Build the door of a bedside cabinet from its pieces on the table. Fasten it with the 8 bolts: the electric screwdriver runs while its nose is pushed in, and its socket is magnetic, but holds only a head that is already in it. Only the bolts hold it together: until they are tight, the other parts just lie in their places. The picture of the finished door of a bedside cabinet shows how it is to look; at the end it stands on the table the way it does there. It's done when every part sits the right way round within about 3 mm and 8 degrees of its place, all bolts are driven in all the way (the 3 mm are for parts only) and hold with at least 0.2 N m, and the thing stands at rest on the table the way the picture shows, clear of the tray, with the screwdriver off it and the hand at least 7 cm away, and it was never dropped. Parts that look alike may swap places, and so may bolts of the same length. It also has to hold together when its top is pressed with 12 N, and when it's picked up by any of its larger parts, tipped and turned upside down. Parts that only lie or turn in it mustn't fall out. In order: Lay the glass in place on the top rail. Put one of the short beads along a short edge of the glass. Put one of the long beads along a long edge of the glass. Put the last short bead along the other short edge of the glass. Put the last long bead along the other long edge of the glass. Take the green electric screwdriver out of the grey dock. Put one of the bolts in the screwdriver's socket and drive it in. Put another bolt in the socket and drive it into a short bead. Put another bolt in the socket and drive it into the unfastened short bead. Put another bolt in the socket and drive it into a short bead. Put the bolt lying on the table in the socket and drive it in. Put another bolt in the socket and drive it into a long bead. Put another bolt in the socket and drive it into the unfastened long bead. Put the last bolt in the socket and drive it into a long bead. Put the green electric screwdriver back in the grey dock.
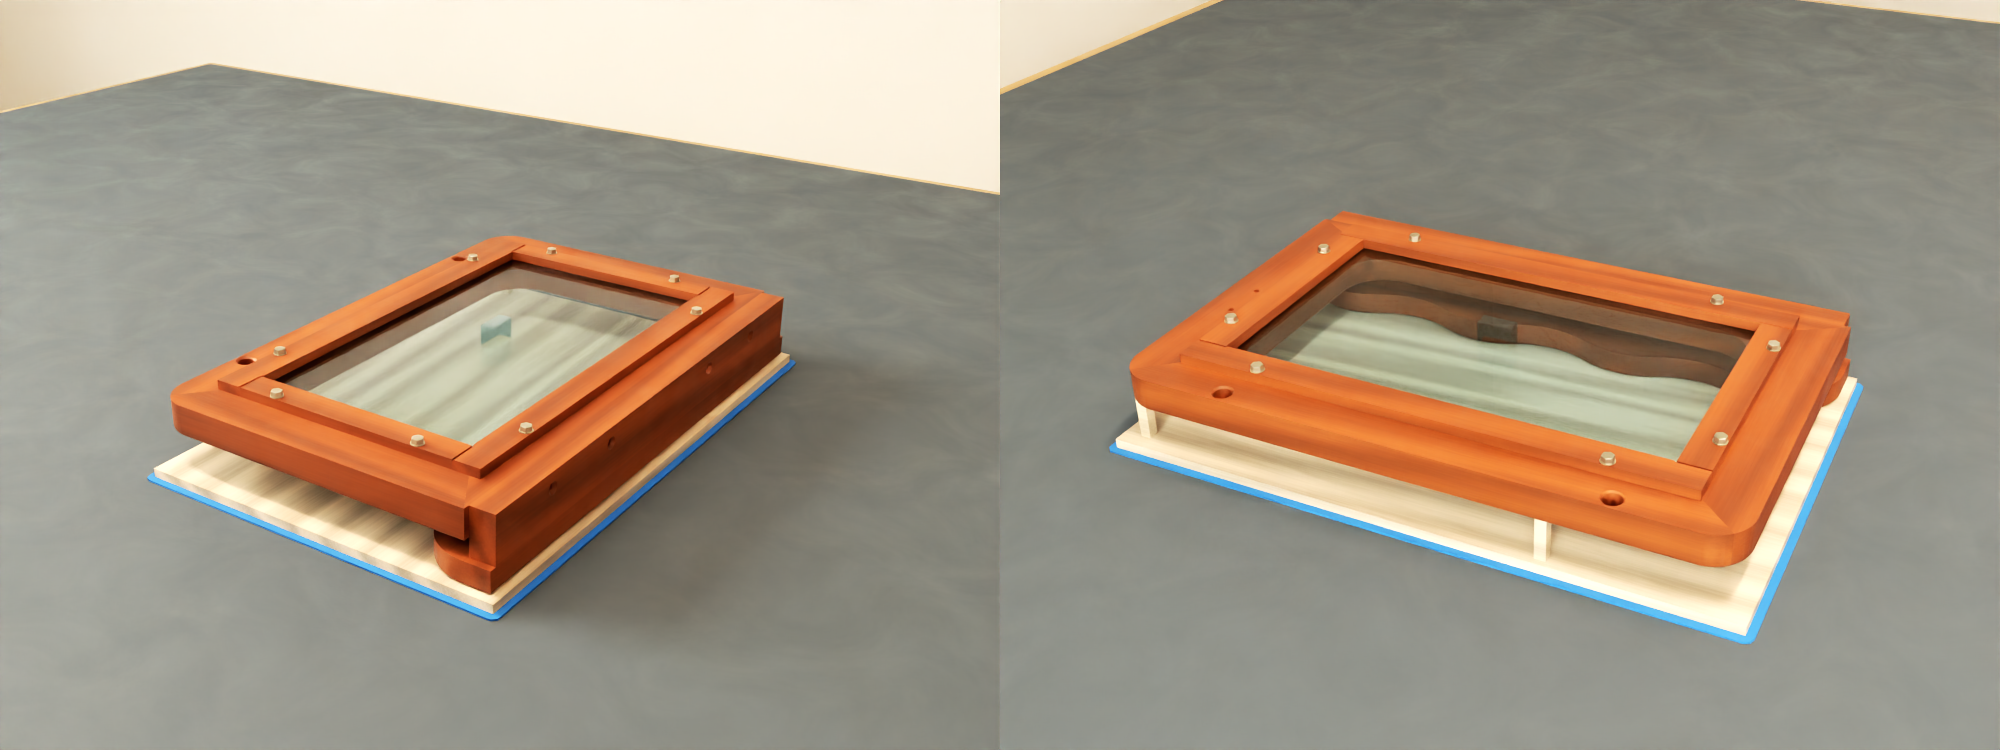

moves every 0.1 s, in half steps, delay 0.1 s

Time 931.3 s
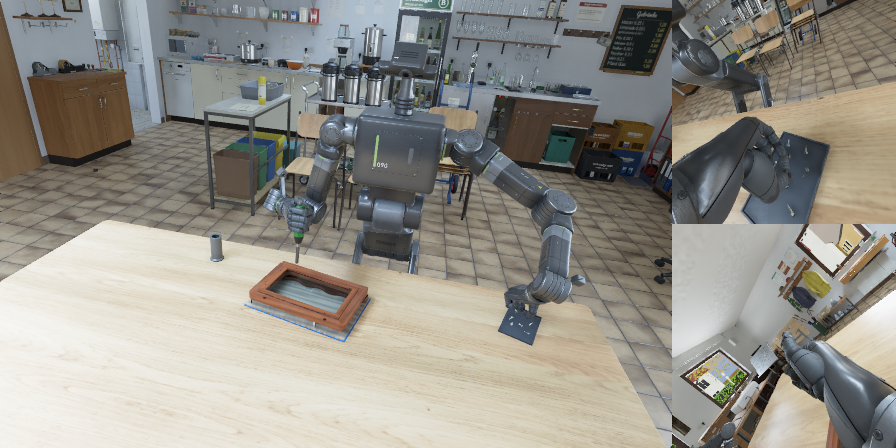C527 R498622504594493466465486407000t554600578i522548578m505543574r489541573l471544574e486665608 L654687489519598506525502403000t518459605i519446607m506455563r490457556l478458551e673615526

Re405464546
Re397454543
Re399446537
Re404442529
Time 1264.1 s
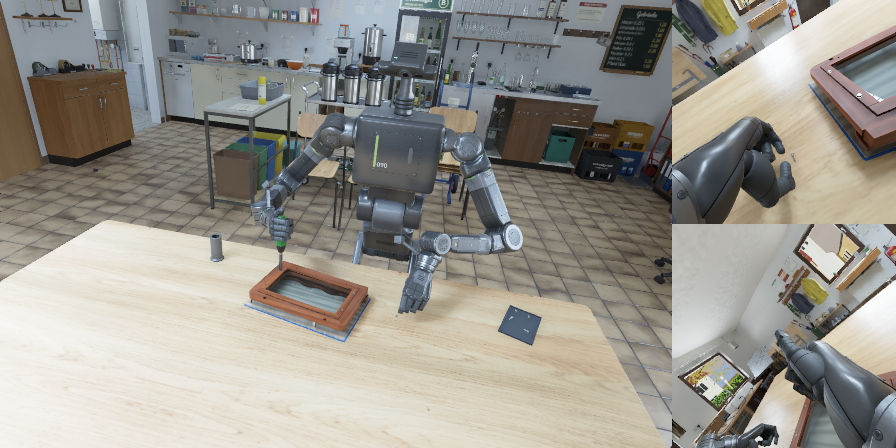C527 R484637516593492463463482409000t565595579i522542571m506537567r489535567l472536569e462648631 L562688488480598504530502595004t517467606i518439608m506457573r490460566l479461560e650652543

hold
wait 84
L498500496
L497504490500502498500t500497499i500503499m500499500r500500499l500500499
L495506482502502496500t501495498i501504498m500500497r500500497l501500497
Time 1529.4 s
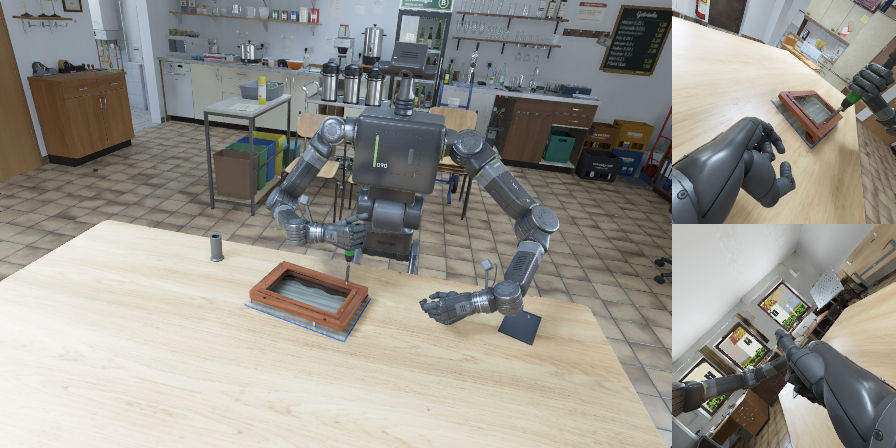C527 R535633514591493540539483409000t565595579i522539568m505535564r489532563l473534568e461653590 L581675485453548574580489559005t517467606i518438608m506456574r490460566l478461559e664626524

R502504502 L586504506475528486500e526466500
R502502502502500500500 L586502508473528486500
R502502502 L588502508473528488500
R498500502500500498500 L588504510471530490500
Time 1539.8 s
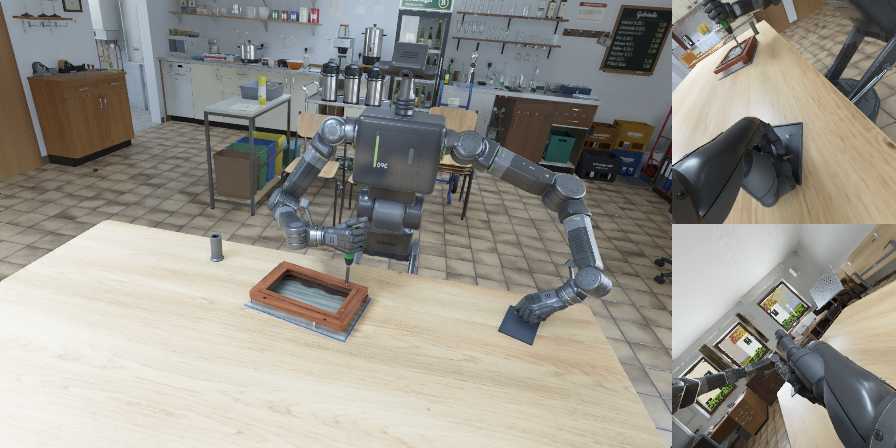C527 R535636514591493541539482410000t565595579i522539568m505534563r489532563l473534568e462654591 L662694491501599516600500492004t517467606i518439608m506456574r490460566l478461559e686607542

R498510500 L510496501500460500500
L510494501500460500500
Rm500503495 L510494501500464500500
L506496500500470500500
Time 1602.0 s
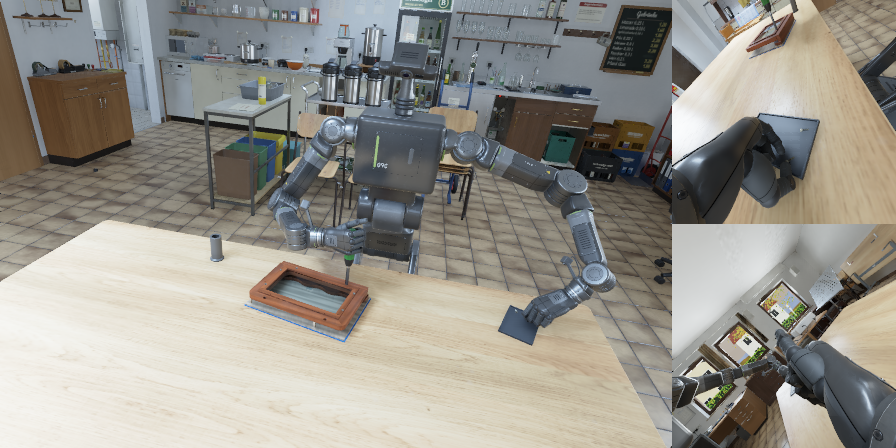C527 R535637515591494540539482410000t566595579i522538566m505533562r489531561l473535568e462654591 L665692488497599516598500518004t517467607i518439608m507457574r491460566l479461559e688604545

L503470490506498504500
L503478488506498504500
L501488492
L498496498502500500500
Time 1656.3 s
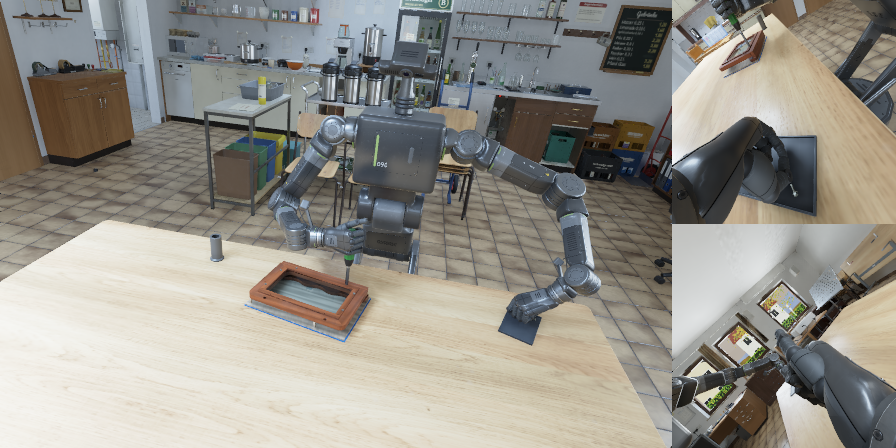C527 R535637514591494540539482409000t566595579i522537566m505533561r489531561l473535568e462654591 L654693490502599516600499494000t518459606i519448607m507455563r490457556l478458551e685607541

L496500476
L498500478
L497500484t500496498i500503498
L499498492t501495498i501504498
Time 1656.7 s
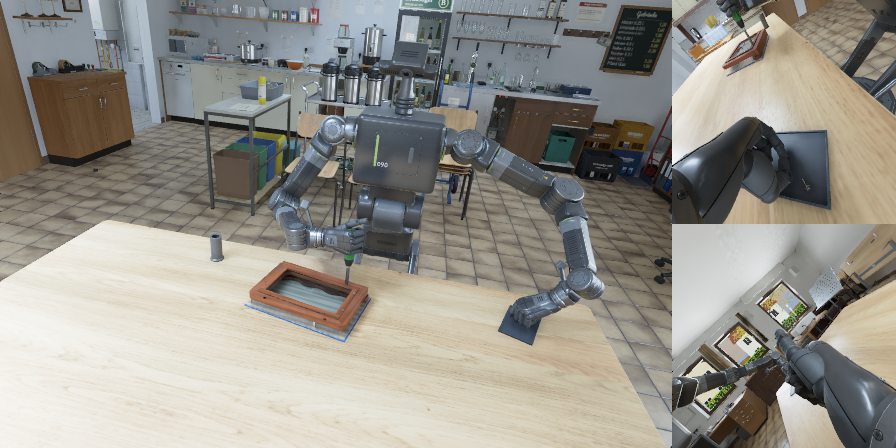C527 R535637514591494540539482409000t566595579i522537566m505533561r489531561l473535568e462654591 L654693485502599516600499494000t518459606i519448607m507455563r490457556l478458551e683610538

L498490498r500500501l500500501
L500478498502500500500t500499499i500500499m500500502r500502502l500500502
L501468492504500500500t500503500i499496500m500501509r500502506l501502506
L501468482506500502500t500508502i499492501m499500508r500502509l501502505
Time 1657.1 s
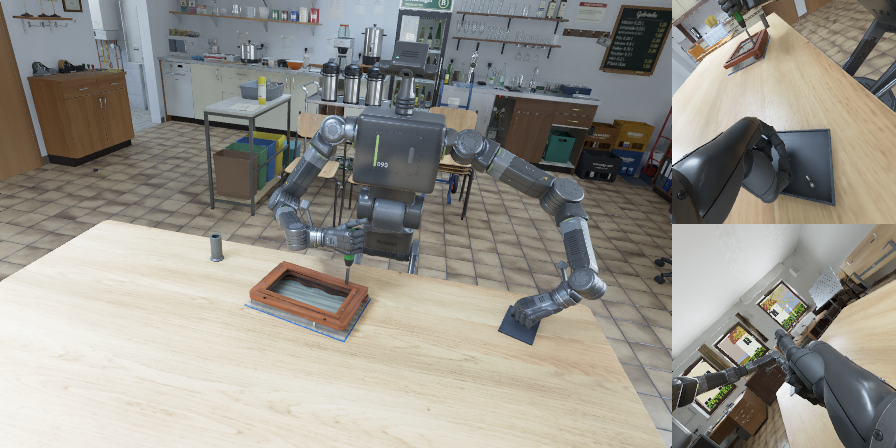C527 R535637514591494540539483409000t566595579i522537566m505533561r489531561l473535568e462654591 L654691485502599517600499494000t518459606i520447607m507455564r490458557l478458552e683609538

L501476480506500502500t500508502i499493501m500501504l500501503
L501488486t500505501m500500502l500500502
Lt500502499m500500502r500500502
Lm500500504l500500502
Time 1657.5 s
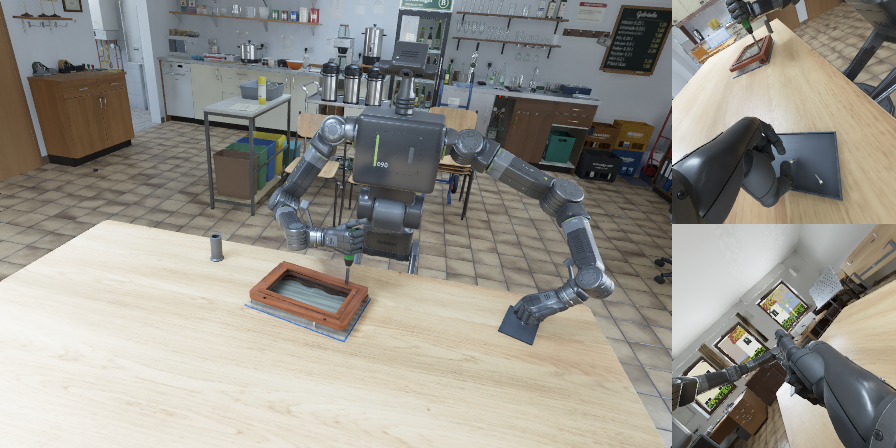C527 R535637514591494540539483409000t566595579i522537566m505533561r489531561l473535568e462654591 L654687482500598520600501494004t518466607i518440608m506456571r490460566l478460557e682610536

Lm500500502
Lm500500502l500500501
Ll501501502
hold
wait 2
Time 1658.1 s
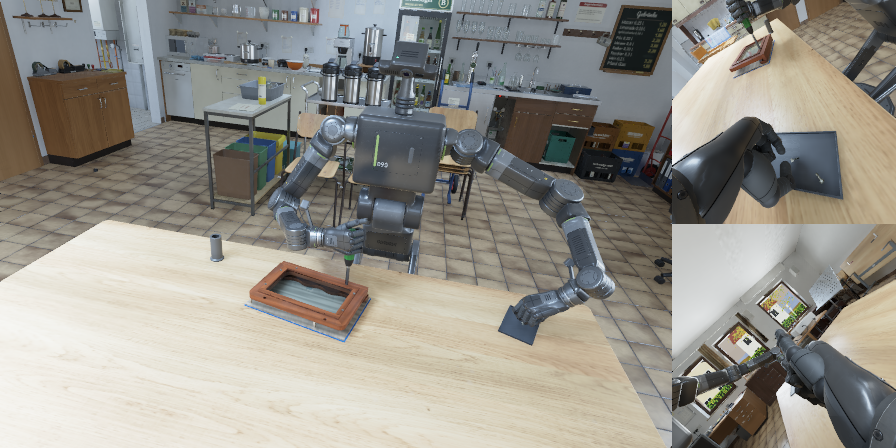C527 R535637514591494540539483409000t566595579i522537566m505533561r489531561l473535568e462654591 L654687482501598520600501494004t518467606i518440608m506456574r490460566l479461560e682610536

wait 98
L498498500500498500500
L498498498500488500500
L498500498500478500500
L500500496498470498500
L500500496498464498500
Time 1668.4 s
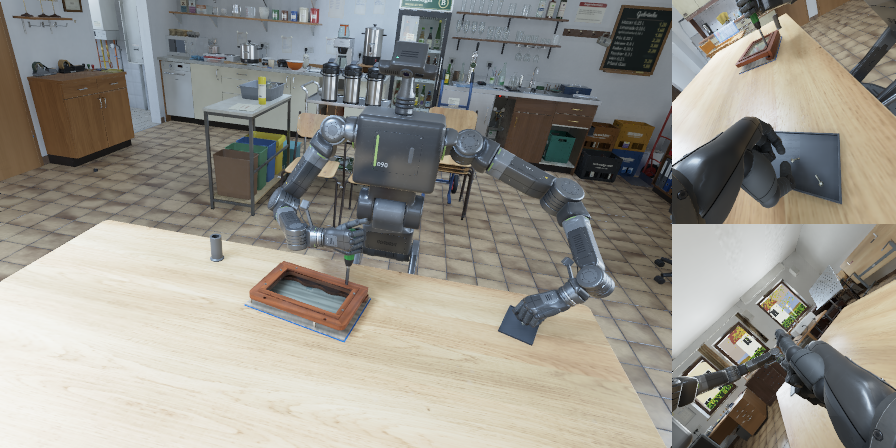C527 R535637514591494540539483409000t566595579i522537566m505533561r489531561l473535568e462654591 L654688481498598519600500509004t518467606i518439608m506456574r490460566l479461560e684608538

L500500496498462500500
L498502498498462500500i500501500
L500502498498464498500t500499500
L500500498498466498500
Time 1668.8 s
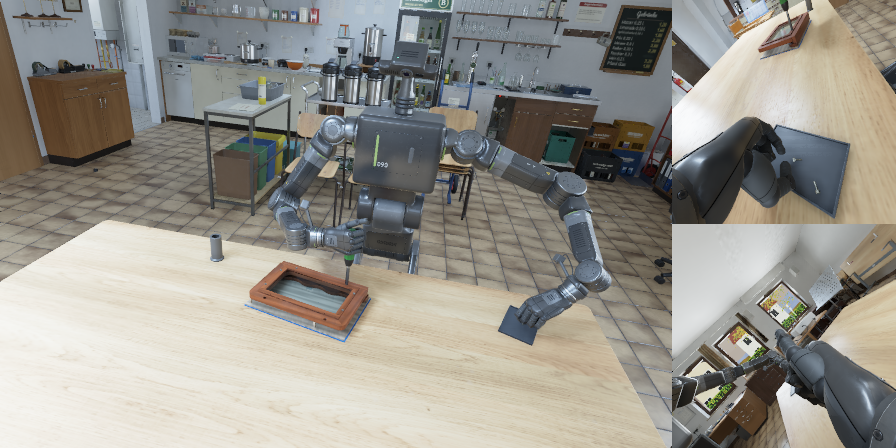C527 R535637514591494540539483409000t566595579i522537566m505533561r489531561l473535568e462654591 L654688481495598518595499530004t518467606i518440608m506456574r490460566l479461560e687604543

L500500496498472500500
L498500496498480500500
L498500498498488500500
hold
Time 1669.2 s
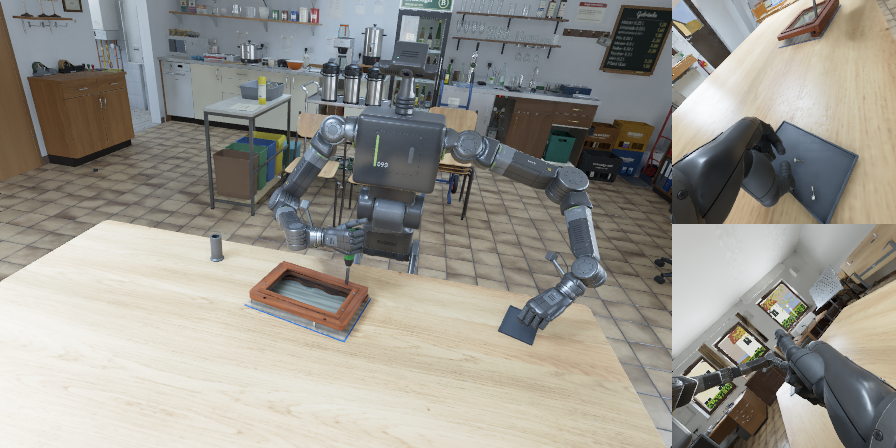C527 R535637514591494540539482410000t566595579i522537566m505533561r489531561l473535568e462654591 L655688480493599515590500544003t518466606i518440608m506456574r490460566l479461560e689602545

hold
hold
hold
hold
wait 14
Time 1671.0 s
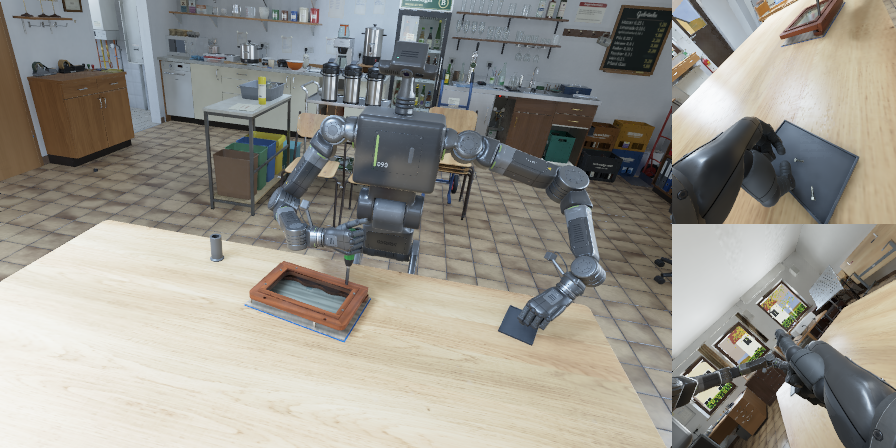C527 R535637514591494540539483409000t566595579i522537566m505533561r489531561l473535568e462654591 L655688480493599515589500545003t518466606i518440608m506456574r490460566l479461560e689601546

hold
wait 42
L498500500t500499500i500503500
L498506500i500502499
L498514502t500497499i500504498m500500498r500500498l500500498
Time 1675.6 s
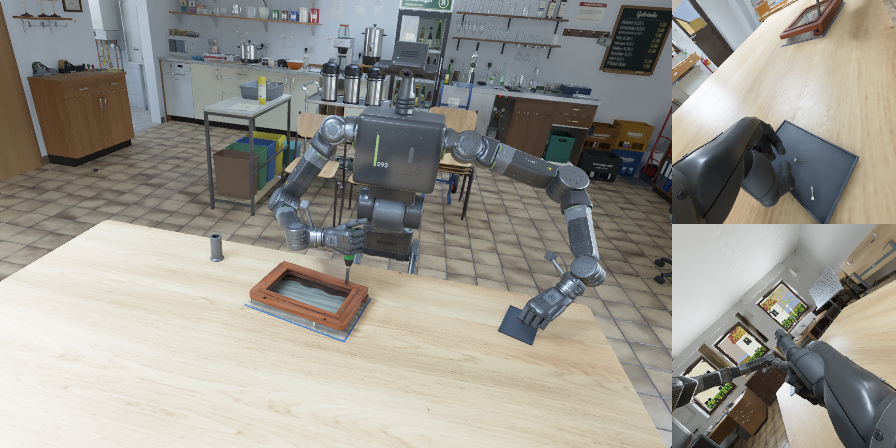C527 R535637514591494540539483409000t566595579i522537566m505533561r489531561l473535568e462654591 L655689481493599515589500545001t518465606i518442608m506456574r490460566l479461560e689602545

L498520502t500494497i501505497m500500497r500500497l500500497
L498520500i501505498m500500497r500500497l501500497
L498514498m500500497r500500497l501500497
L498510498502502500500t500498500i500503500m500500497r500500497
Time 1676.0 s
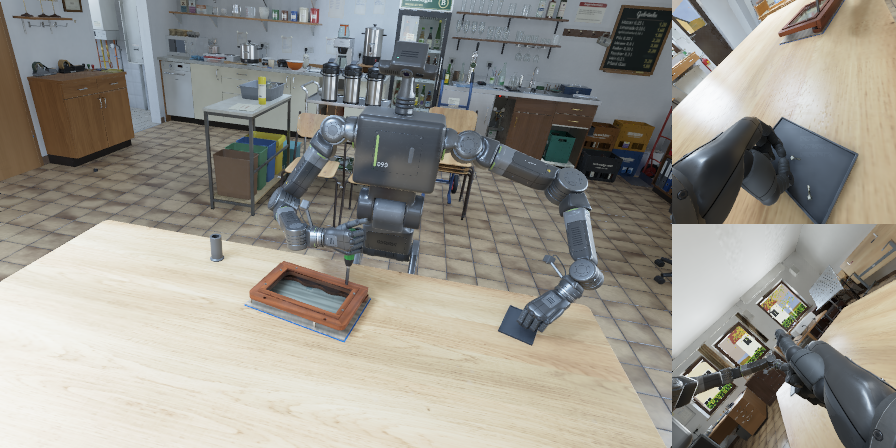C527 R535637514591494540539483409000t566595579i522537566m505533561r489531561l473535568e462654591 L655693481493599515589500545000t518460603i519447605m507456571r490460563l479461557e688604545

Lt500498500m500500497r500500497l500500498
L498504500t500497500i500503500m500500497r500500497l500500498
L494502506t501496499i501503499m500500497r500500497l500500498
L491500511i501504499m500500497l500499498
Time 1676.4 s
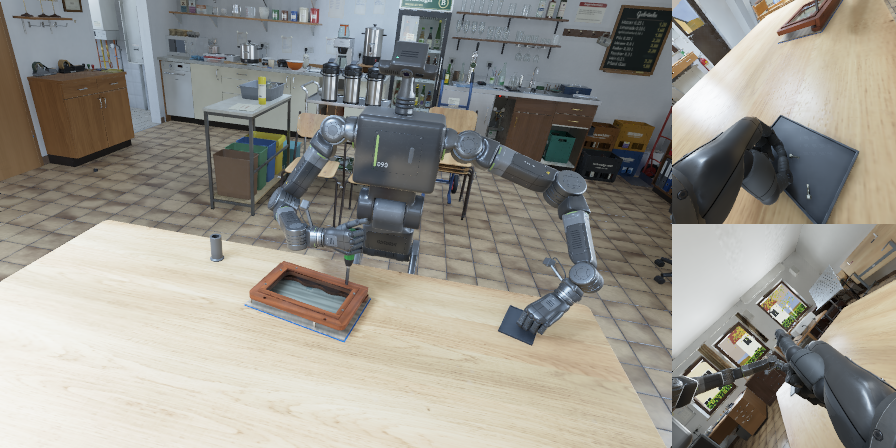C527 R535637514591494540539483409000t566595579i522537566m505533561r489531561l473535568e462654591 L655694481493598516590500544000t518459604i519448607m507456567r490460560l479461554e688605544

L491498517t501496498i501504498m500500497r500499498l500499498
L491498517
L489498517t500495498i500504498m500499498r500499499l500499499
L489498517r499499499l500499499
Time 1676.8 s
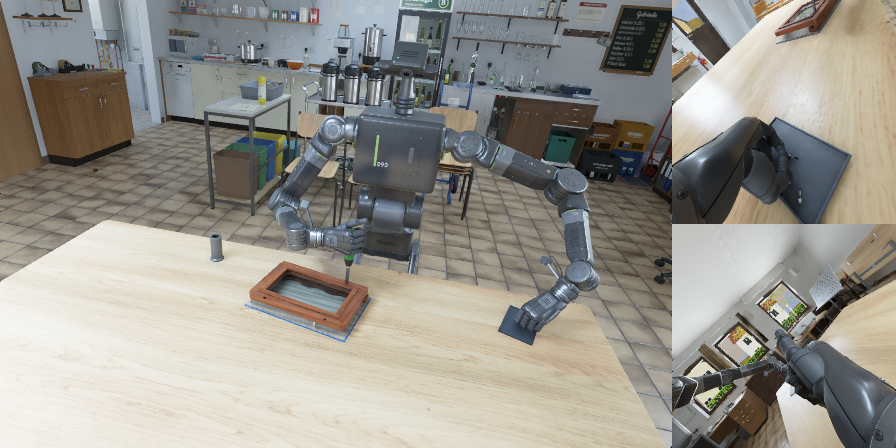C527 R535637515591494540539483409000t566595579i522537566m505533561r489531561l473535568e462654591 L653694484493598516590499544000t518459605i520448607m507456564r491460558l479460552e689603546

L489498517
L491498517t501495498i501505497r499499499l500499499
L491498517r500499499
L489498517r500498499
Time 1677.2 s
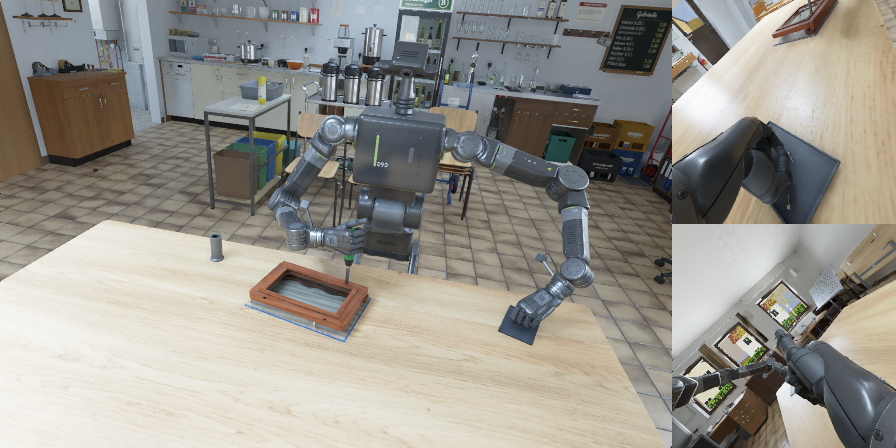C527 R535637515591494540539482409000t566595579i522537566m505533561r489531561l473535568e462654591 L651694488493598516590499544000t518459605i519448607m507455563r490458556l478458551e690601548

L489498515
L489498513t501497499i501503499
L496496506t501495498i501505498
L498490498
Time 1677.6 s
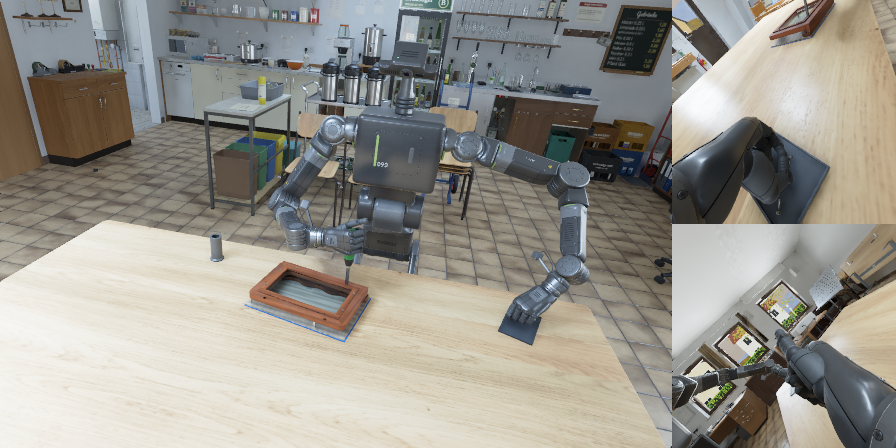C527 R535637515591494540539482410000t566595579i522537566m505533561r489531561l473535568e462654591 L650694491493598516590500544000t518459606i519448608m507455563r490457556l478458551e691599549

L500480496500498500500t500498498i500502498m500501502r500501502l500501501
L500472496500494500500t500503500i499496499m500501506r500501504l501502505
L504476498500482500500t500507501i499492500m500501510r500503507l500501506
L504484498502470502500r500502508l501502507
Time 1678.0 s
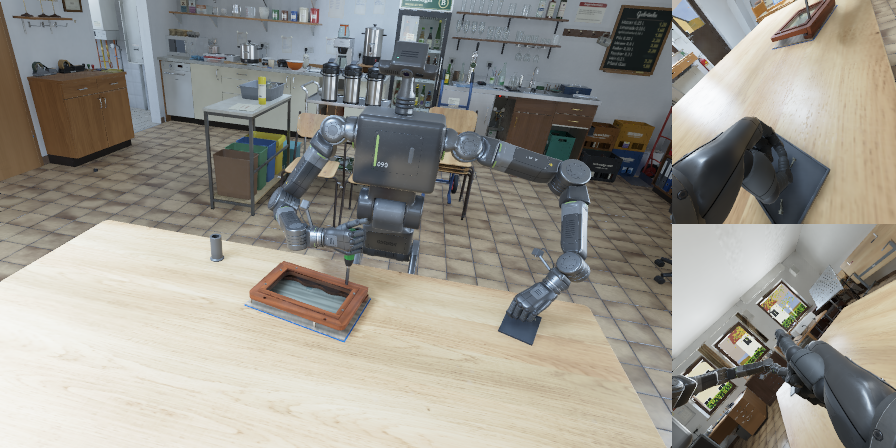C527 R535637514591494540539483409000t566595579i522537566m505533561r489531561l473535568e462654591 L650690490492598516589500546000t518460605i519446607m507456567r490458559l479460554e691595550

L508490499502462502500t500505501r500501505
L506492498502462502500m499500502r500500502
L506494498502462502500r500500501l500500501
L506494500502464502500r500500501
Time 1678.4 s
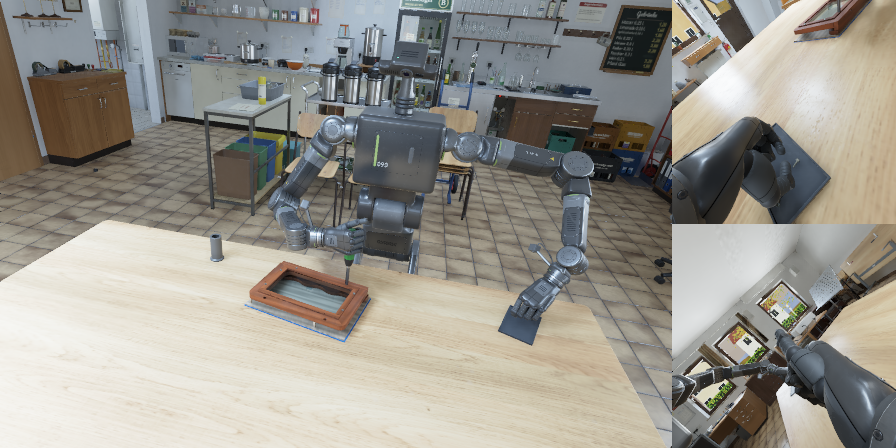C527 R535637515591494540539482410000t566595579i522537566m505533561r489531561l473535568e462654591 L652688490487598514575500566003t518466607i518440608m506456573r490460565l479461559e693589552

L506494500500470502500m500500501
L504496500500478502500
L502498498500486500500
hold
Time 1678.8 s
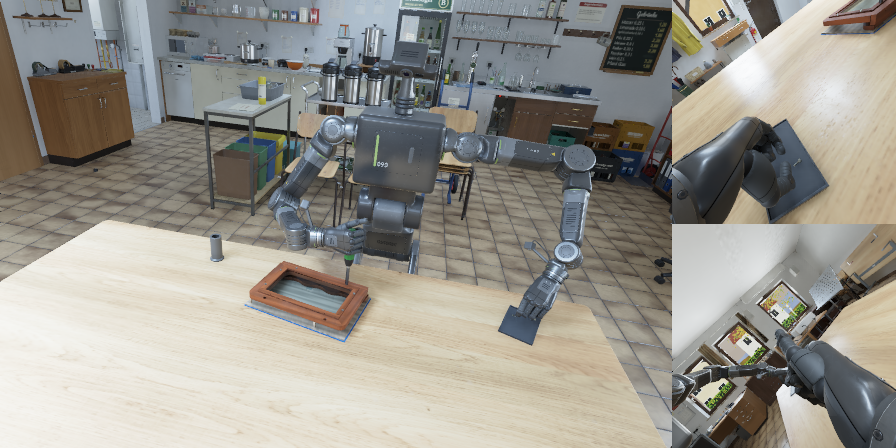C527 R535637515591494540539482410000t566595579i522537566m505533561r489531561l473535568e462654591 L653688490483598512562501579003t518467607i518440608m506457574r490460566l479461560e693585553

hold
hold
hold
hold
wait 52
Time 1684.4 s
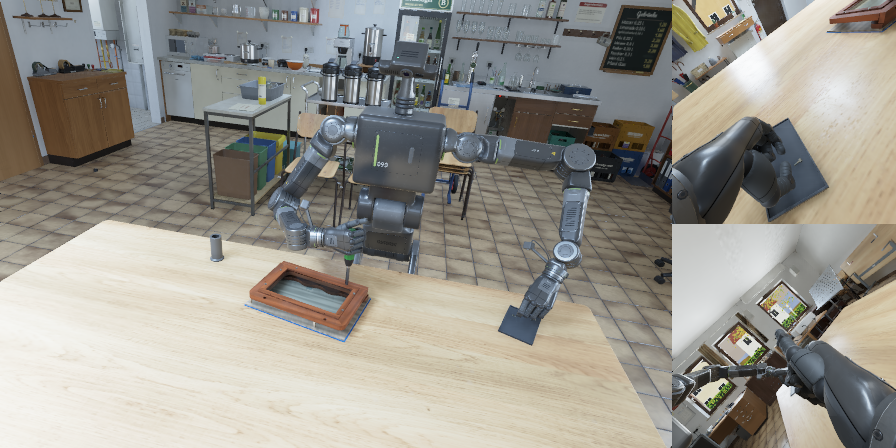C527 R535637515591494540539482410000t566595579i522537566m505533561r489531561l473535568e462654591 L653688490483598512560501580003t518467607i518440608m506457574r490460566l479461560e693585553

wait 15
L496504502500502500500
L492514505500508502500
L489524509500510502500
L491524509502510502500
L495520508
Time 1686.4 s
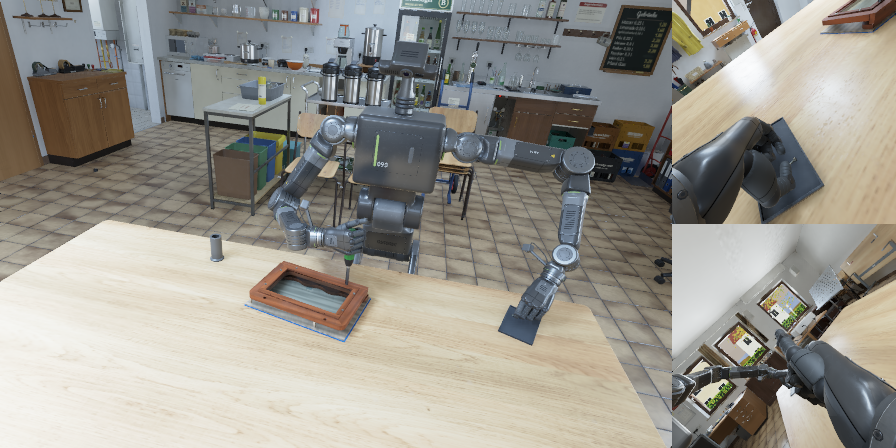C527 R535637515591494540539482410000t566595579i522537566m505533561r489531561l473535568e462654591 L652691491483598513564501576003t518467607i518440608m506457574r490460566l479461560e693589552

L496514504
L496512502
L498508498
L498508498
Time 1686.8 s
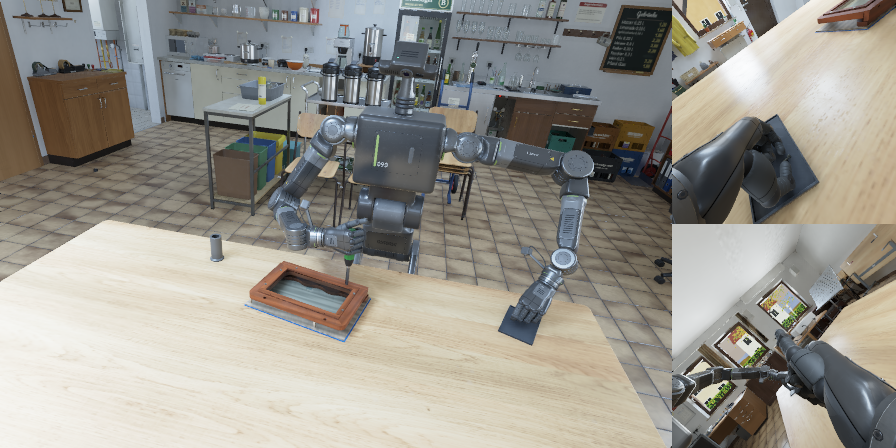C527 R535637515591494540539482409000t566595579i522537566m505533561r489531561l473535568e462654591 L651694492483598513565501576003t518467607i518440608m506457574r490460566l479461560e693591552

L498506498
L498506500
L498506500
hold
Lt500499501i500502500
Lt500499500
Lt500496499i500504499m500500498r500500498l500500498
Lt500494498i501505498m500500497r500500497l501500497
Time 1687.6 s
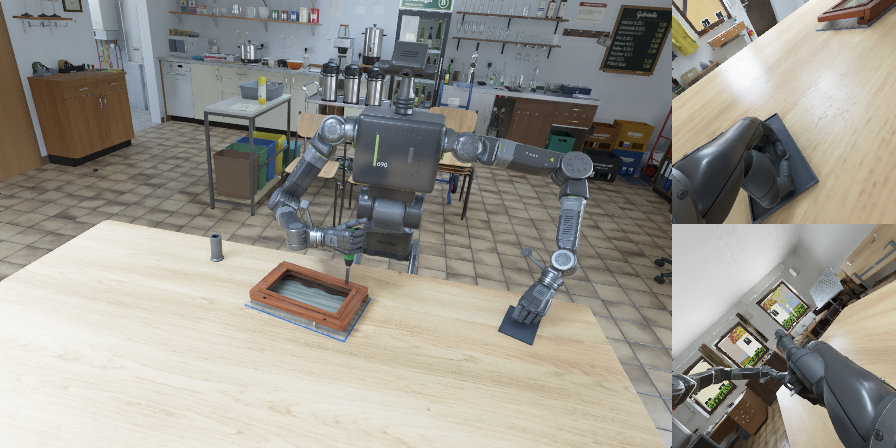C527 R535637515591494540539482410000t566595579i522537566m505533561r489531561l473535568e462654591 L651694492483598513565501576002t518465605i518441607m506457574r490460566l479461560e693591552

Li501505498m500500497
Lm500500497r500500497l501499497
Lt500498500i500502500m500500497r500500497
Lt500498500i500502500m500500497l500500498
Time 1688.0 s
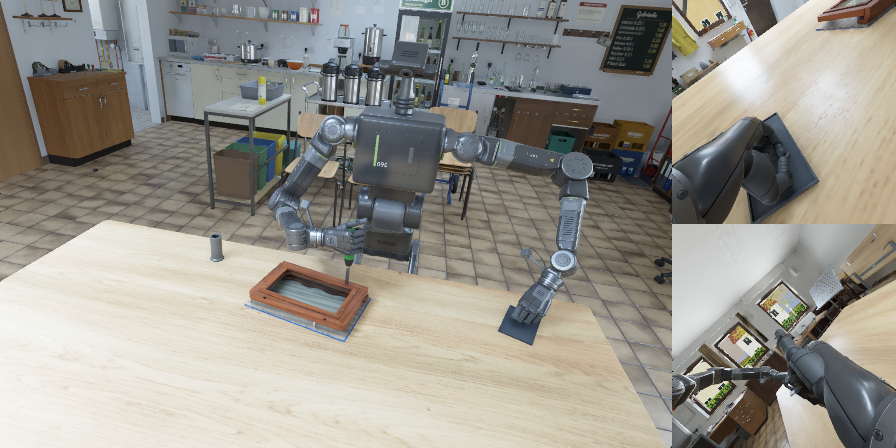C527 R535637515591494540539482409000t566595579i522537566m505533561r489531561l473535568e462654591 L651695492483598513565501576000t518460603i519446605m506457570r490460562l479460556e692592552

Lm500500497r500500497l500500498
Lt500497499i500503499m500500497l500500498
Lm500500497r500499497l500499498
Lm500500497l500499498
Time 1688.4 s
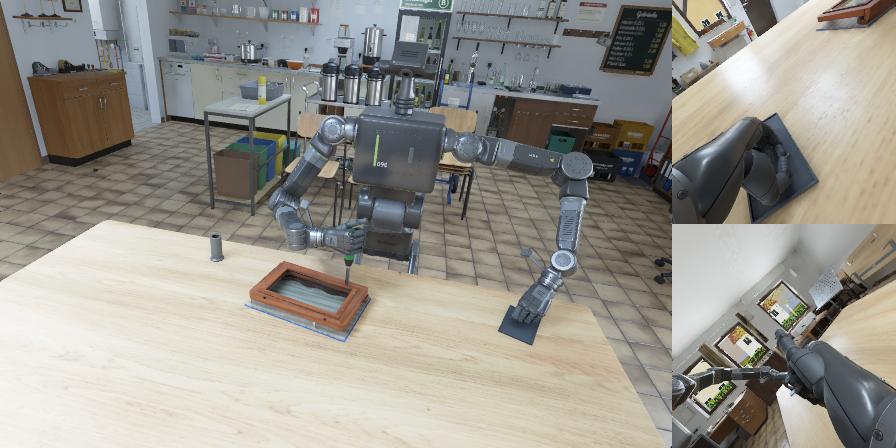C527 R535637515591494540539482410000t566595579i522537566m505533561r489531561l473535568e462654591 L651695492483598513565501576000t518460604i519446606m506457567r490460559l479460553e692592552

Lr500499498
Lm500499498r500499499l500499499
Lr500499499l500499499
L498498500m500499499r500499499
L498490500m500499499r499499499
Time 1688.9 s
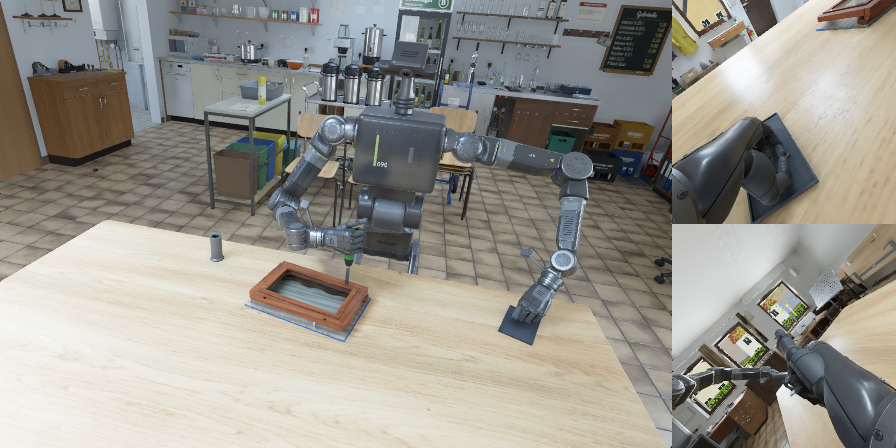C527 R535637515591494540539482410000t566595579i522537566m505533561r489531561l473535568e462654591 L651695492483598513565501576000t518460604i519446606m506456563r490458557l478458551e692592552

L498480500i501504499r499499499
L496470500t500496499
L498468500r500499500
L498468500t500495498
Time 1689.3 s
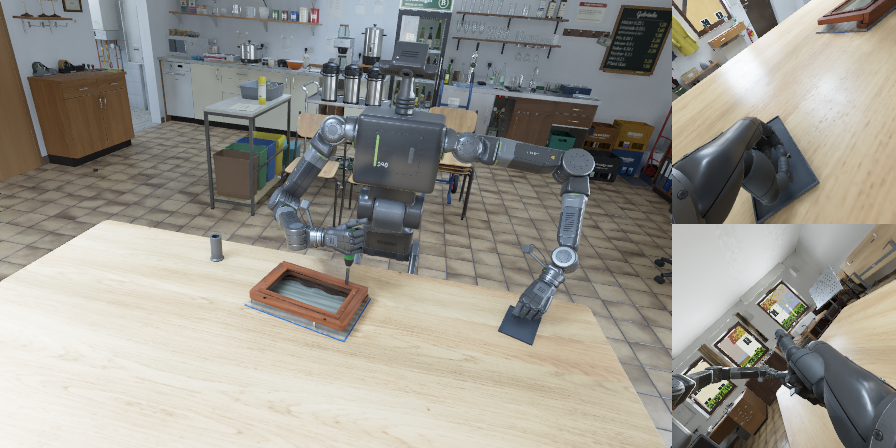C527 R535637515591494540539482409000t566595579i522537566m505533561r489531561l473535568e462654591 L651690492483598513565501576000t518460605i520447607m506455562r490457556l478458551e693588552

L498476498i500505498
L498484498
hold
hold
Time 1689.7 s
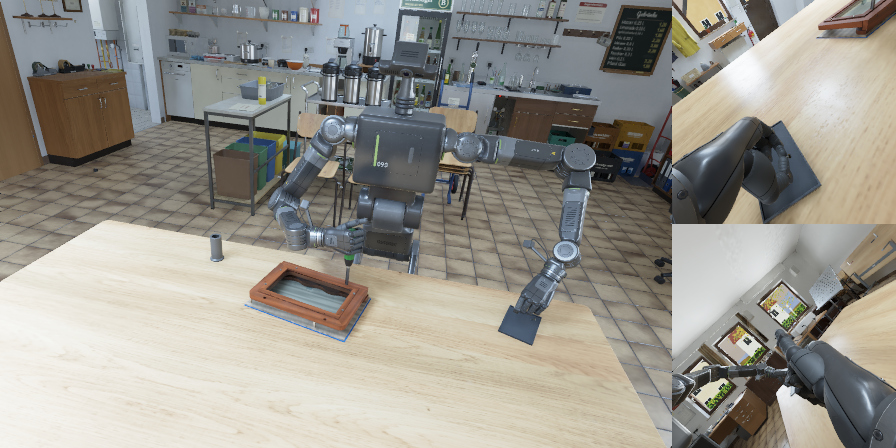C527 R535637515591494540539482409000t566595579i522537566m505533561r489531561l473535568e462654591 L651687492483598513565501576000t518460605i519447607m506455562r490457556l478458551e693585553

Lt501495497
hold
hold
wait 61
R498504498 L492498497
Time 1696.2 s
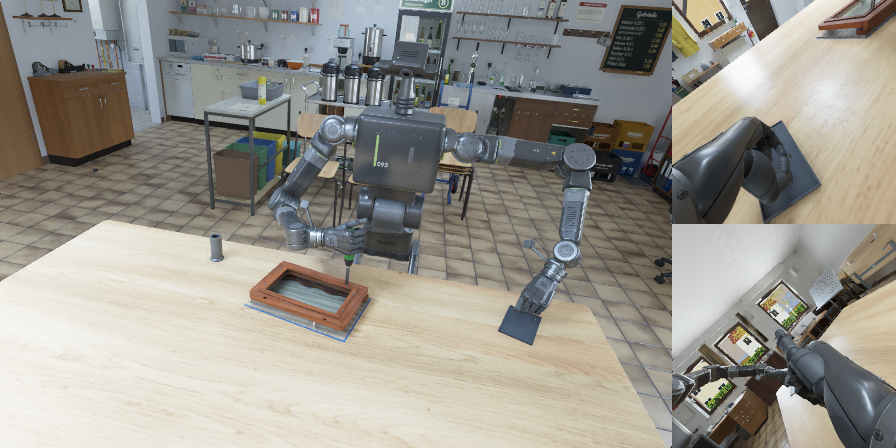C527 R535637515591494540539482409000t566595579i522537566m505533561r489531561l473535568e462654591 L651687492483598513565501576000t518460605i519447607m506455562r490457556l478458551e693585553

R498498498 L478498494504500504500
R496488498 L460496493509500511500
R496476498r500503495 L440494492513498515500
R500466496500500498500i500501496 L423490489517496519500
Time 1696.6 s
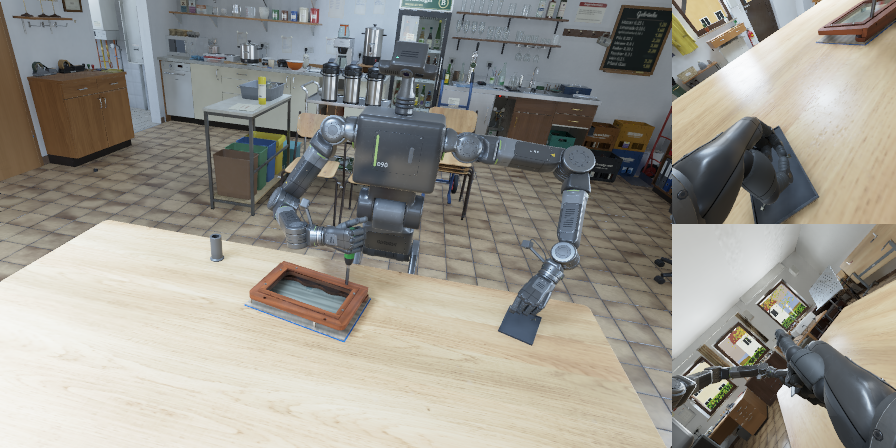C527 R535635514591493540539483409000t566595579i522537566m505533561r489531561l473535568e462654591 L645687492477596518565501576000t518460605i519447607m506455562r490457556l478458551e693588552

R506452494494500496500e493498483 L406486490520496523500
R515456491490500493500 L399484489524496528500e488554475
R523466486487500487500 L393486489524494528500
R529478482483500483500 L391488484524494530500
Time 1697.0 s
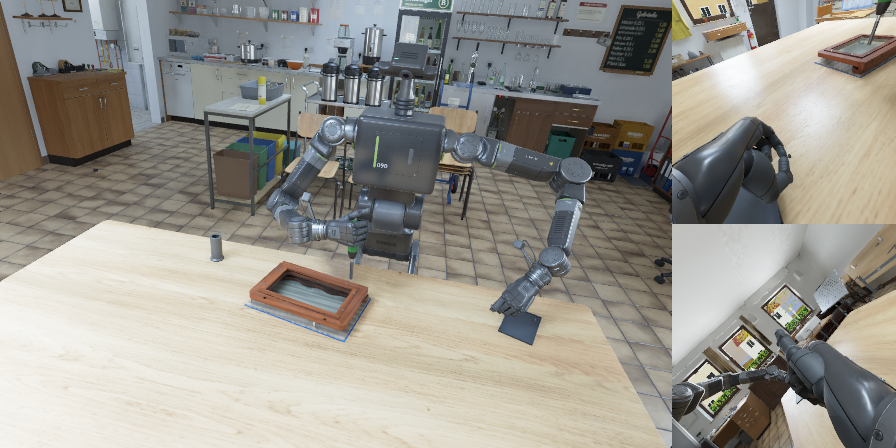C527 R538627513591491541538477410000t566595579i522537566m505533561r489530560l473535568e463655587 L626684490461587531562500578000t518460605i519447607m506455562r490457556l478458551e691598548

R531486482481500481500 L391492486524494530500
R533488482481500479500 L389492486522494530500
R531488482485500479500 L389488488522494530500
R531488482488500477500 L387486488522494530500
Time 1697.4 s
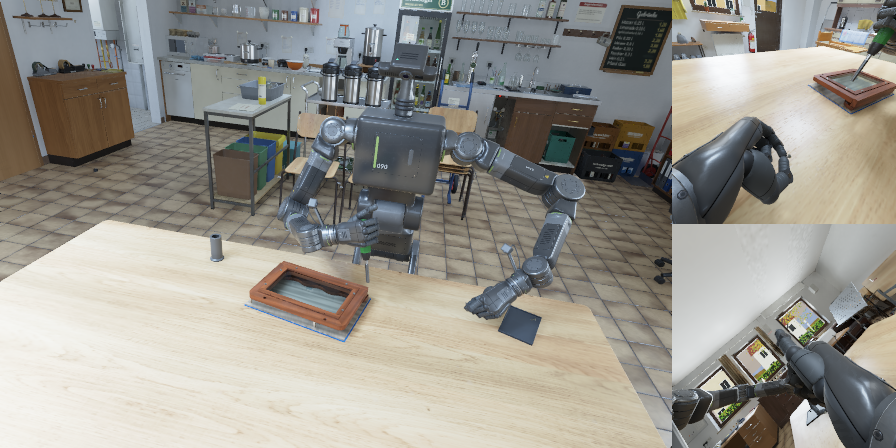C527 R545625509589482543534462414000t566595579i522537566m505533561r489530560l473535568e475660582 L604682488444572542559500580000t518460605i519447607m506455562r490457556l478458551e685611542

R531486484488500477500 L389486486522494530500
R533488486490500477500 L391488486522496530500e450560465
R533496484491500479500 L393488489522496530500
R529504486493500481500 L396488491520494529500e443566480
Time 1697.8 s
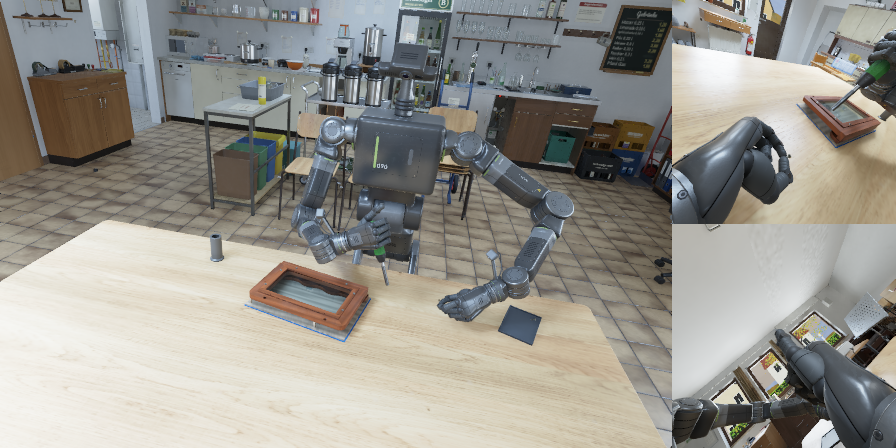C527 R552623505585471544526451417000t566595579i522537566m505533561r489530560l473535568e487663578 L580678485429550550557499582000t518460605i519447607m506455562r490457556l478458551e676623535

R523508490495500488500 L404490491518494527500
R516510495496500494500 L418492492514494523500e444566498
R510510497 L430494493513496521500
R504508498 L444496496511496517500
